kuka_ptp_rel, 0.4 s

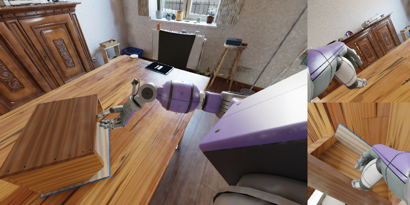R joints 53 56 -38 110 88 -49 144, 513 -119 178, 44 90 -1, -1 -1 -100, 30, tips 15 24 124, 24 69 126, 6 69 126, -10 41 66. L joints 20 77 10 121 47 -39 43, 539 351 303, 51 -13 -85, -86 0 -52, 39, tips 15 -20 124, 24 -74 125, 6 -74 125, -10 -40 66. Torso joints 431. Base. Head -43 43. Camera 147 -57 559, 53 -50 -68, -69 -73 0

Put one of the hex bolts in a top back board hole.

R: PTP_REL {A1 -1.42, A2 3.31, A3 2.03, A4 1.57, A5 3.23, A6 0.02, A7 -1.36}
